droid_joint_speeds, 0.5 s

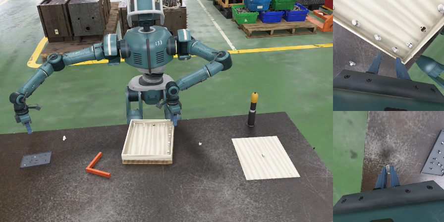R joints 57 82 -78 52 -81 71 -151, 339 -700 71, 1 0 -100, 87 49 1, 10. L joints 92 33 -113 114 -97 70 5, 380 111 89, 0 0 -100, -97 -24 0, 39. Torso joints 387. Base. Camera 1712 16 1035, -84 4 -55, 7 100 -4

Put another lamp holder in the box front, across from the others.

[0.05, 0.09, 0.06, 0.75, -0.24, 0.05, 0.45, 1.00, -0.04, 0.16, 0.05, -0.14, 0.05, 0.02, 0.99, 0.65, 0.008, 0.000, 0.000, 0.000]
